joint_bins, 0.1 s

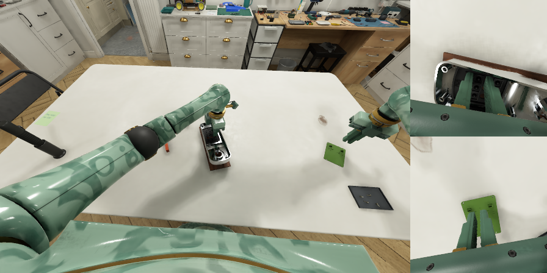R joints 55 52 -27 53 92 -114 -127, 516 -574 831, 0 1 -100, -49 -87 0, 8. L joints 64 -5 -57 56 79 -116 14, 547 -12 792, 1 0 -100, -96 -29 -1, 20. Torso joints 287. Base. Camera 158 5 1311, 57 4 -82, 7 -100 0

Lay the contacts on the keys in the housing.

128 128 128 128 128 128 128 20 128 129 129 131 131 124 131 46 128 128 128 128
